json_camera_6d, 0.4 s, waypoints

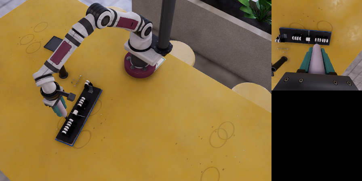R -310 82 1071, 0 51 86, -37 80 -48, 29. Camera 1875, 0 -52 -85
{"arm": {"position": [-0.310, 0.082, 1.071], "rotation": [0.929, 0.318, -0.190, -0.371, 0.796, -0.478], "gripper": 0.029}}

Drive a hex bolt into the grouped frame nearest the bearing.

{"arm": {"position": [-0.310, 0.084, 1.073], "rotation": [0.929, 0.317, -0.190, -0.370, 0.797, -0.478], "gripper": 0.000}}
